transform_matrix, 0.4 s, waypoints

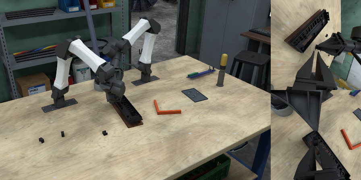R 264 -32 115, -35 57 -74, 56 76 32, 13. L 227 2 133, 57 -50 -65, 35 -58 74, 10. Camera 1456 -687 853, -74 48 -48, 54 84 0
right matrix: -0.749 0.564 -0.349 0.264 0.307 0.762 0.571 -0.032 0.587 0.320 -0.743 0.115; gripper: 0.013
left matrix: 0.747 0.346 0.568 0.227 0.647 -0.575 -0.500 0.002 0.154 0.741 -0.653 0.133; gripper: 0.010

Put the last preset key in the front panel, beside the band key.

right matrix: -0.749 0.564 -0.349 0.264 0.307 0.762 0.571 -0.033 0.587 0.320 -0.743 0.115; gripper: 0.010
left matrix: 0.748 0.344 0.568 0.240 0.646 -0.573 -0.504 -0.010 0.152 0.744 -0.650 0.116
